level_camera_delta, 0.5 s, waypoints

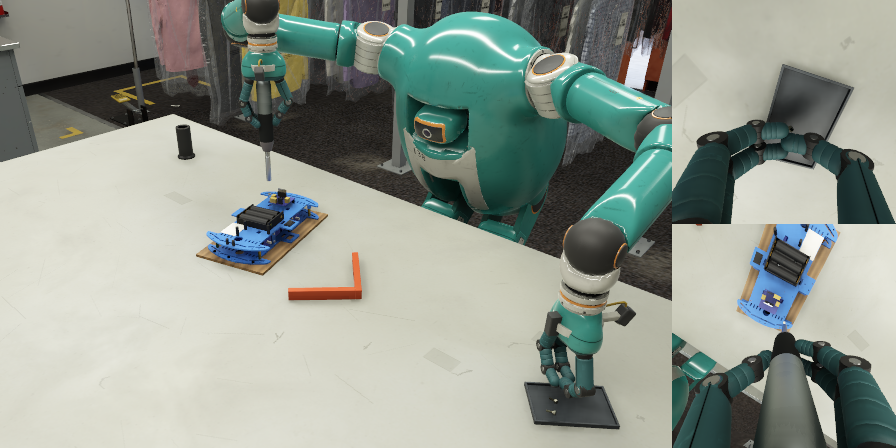R -151 432 1261, -1 100 0, -100 -1 -4, 21, tips 0 -19 145, 12 19 146, -12 18 146. L 322 629 665, 0 100 0, 16 0 -99, 0, tips 0 6 128, 12 -4 130, -12 -3 130. Base. Camera 651, 0 48 88, 100 0 0

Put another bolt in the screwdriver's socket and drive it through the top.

R519474462498504486485t500527486i500479491m500480492 L483480524500525506500t500498499i500501499m500502499
